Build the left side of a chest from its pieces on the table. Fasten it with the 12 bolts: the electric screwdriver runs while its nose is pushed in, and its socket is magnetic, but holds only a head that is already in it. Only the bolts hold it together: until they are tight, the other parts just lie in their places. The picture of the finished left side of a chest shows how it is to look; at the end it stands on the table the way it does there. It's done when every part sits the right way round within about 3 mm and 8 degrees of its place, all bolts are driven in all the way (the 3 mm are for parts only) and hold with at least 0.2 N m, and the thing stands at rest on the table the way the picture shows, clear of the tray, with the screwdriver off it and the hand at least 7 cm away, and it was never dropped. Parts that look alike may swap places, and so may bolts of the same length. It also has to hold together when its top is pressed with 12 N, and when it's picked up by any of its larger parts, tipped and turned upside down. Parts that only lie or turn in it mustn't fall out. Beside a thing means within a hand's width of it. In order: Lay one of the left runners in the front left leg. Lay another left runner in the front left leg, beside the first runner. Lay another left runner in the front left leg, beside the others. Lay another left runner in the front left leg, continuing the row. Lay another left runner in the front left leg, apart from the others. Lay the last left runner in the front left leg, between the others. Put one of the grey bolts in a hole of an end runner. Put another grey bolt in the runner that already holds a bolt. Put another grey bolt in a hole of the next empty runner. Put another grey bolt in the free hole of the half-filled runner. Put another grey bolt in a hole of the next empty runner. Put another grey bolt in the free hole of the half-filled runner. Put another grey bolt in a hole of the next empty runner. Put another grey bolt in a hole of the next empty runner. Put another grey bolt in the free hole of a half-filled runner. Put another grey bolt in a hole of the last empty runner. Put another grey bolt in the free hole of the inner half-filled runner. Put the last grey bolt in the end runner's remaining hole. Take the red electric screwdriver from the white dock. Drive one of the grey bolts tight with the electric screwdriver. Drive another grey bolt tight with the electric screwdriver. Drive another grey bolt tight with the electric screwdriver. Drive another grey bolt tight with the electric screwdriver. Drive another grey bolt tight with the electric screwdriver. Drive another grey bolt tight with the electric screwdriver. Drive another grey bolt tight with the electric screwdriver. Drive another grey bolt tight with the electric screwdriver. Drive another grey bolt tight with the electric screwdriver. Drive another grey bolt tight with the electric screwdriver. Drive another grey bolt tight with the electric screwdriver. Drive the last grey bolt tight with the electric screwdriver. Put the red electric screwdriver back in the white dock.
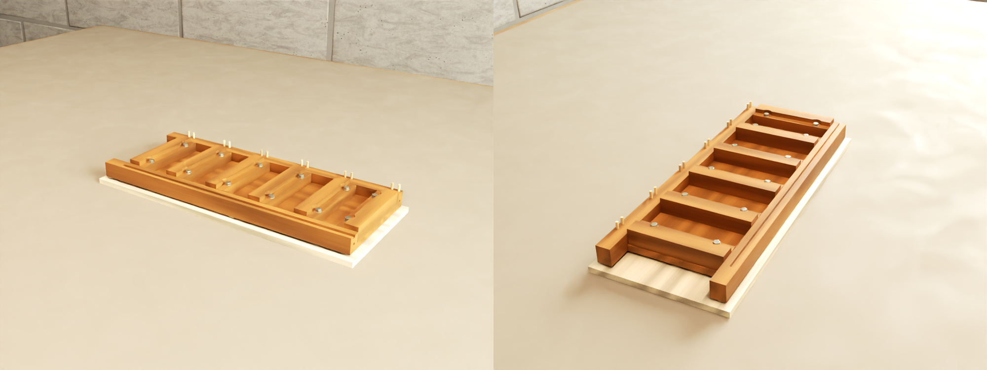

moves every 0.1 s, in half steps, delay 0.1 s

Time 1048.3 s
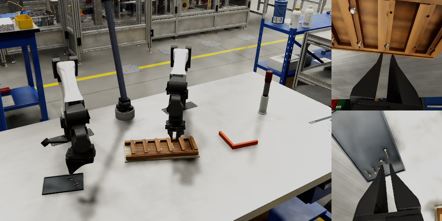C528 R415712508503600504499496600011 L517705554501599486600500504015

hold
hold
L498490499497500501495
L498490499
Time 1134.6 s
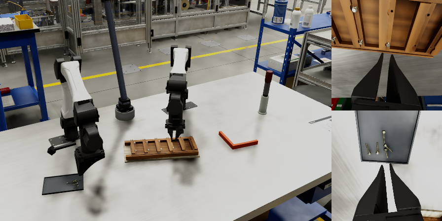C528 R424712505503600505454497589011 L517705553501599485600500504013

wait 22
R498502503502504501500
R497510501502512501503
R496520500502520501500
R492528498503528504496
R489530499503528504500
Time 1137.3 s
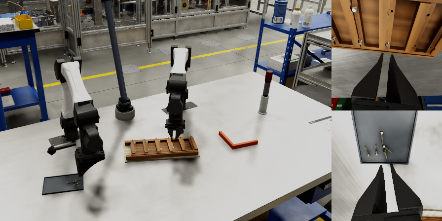C528 R423714505503600505463496593014 L517705553501599485600500504013

R492528502502524501500
R495522502500516500500
R496520500
R498518499
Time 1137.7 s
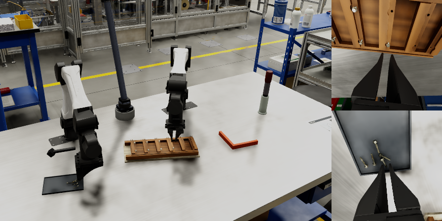C528 R422718505502600506476495597010 L517705553501599485600500504013

R497516501
hold
R497512501
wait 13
R499510502502500501497
R499504502
R498502499
hold
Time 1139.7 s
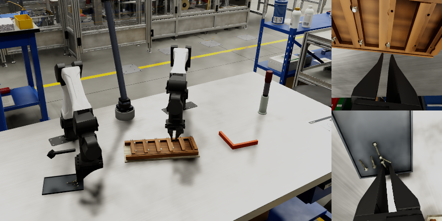C528 R422719505502600506476495597010 L517705553501599485600500504013

hold
R501502498498500499497
hold
hold
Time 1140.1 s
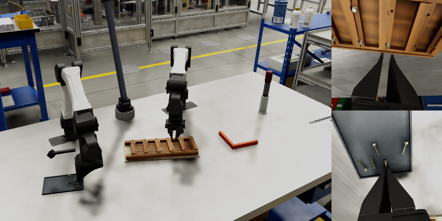C528 R422719506502600506476495597001 L517705553501599485600500504013

hold
hold
R501502498500500500504
hold
R499502497
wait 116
R501498498 L495494502498500499500
R501492498 L489490503497502498500
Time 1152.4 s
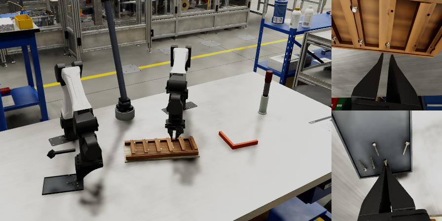C528 R422719506502600506476495597002 L517704554501599485600499503013

R502482497498502499500 L477484508493504496500
R505472498499504497500 L466476511490508497500
R513466510500512496500 L459470516489508496500
R525466525503524490500 L458468518487508495500
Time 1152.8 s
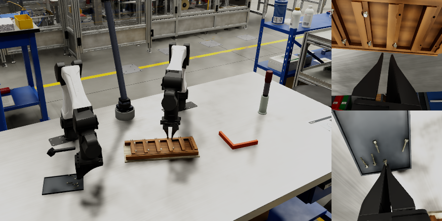C528 R423716506503600507479494598002 L511701556502598480600497499013

R535478547509538489500 L458470522485508494500
R542490565514548487500 L458472522487508495500
R547498575519554487500 L460474526487508495500
R548498578523556488500 L460476526486508497500
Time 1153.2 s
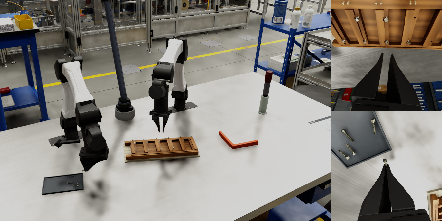C528 R431713517514598512509487599002 L502696560504596471600494493013

R551496577525556489500 L463476529486508497500
R551494577526554490500 L466476527486508497500
R552490575527552492500 L468476528488508498500
R550486574529554493500 L469478531488508498500
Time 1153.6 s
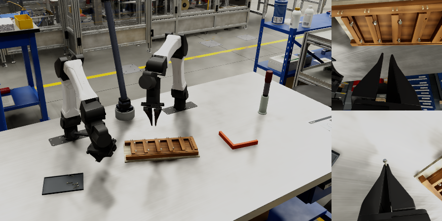C528 R441712533527594522543468584002 L495692565503592462599491487013

R550482574532552495500 L469480531487508499500
R550478574536550497500 L470480533487508499504
R548476573537548500500 L470480533487508499500
R546474574537548503500 L471480534485506498500
